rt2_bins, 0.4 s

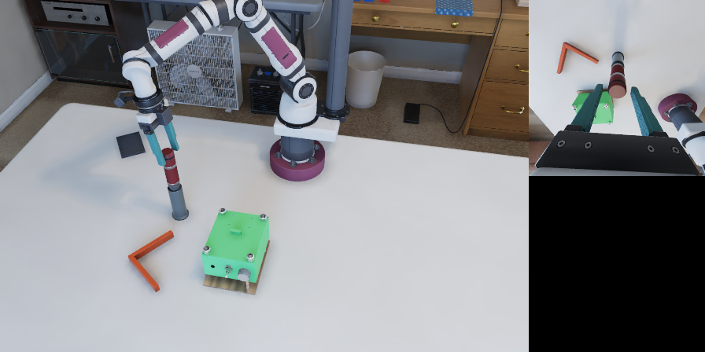R 284 -278 989, 3 14 -99, -98 18 0, 52. Camera 1150 214 1787, -71 -20 -68, -24 97 -3

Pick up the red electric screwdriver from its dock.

0 128 127 98 129 128 128 89
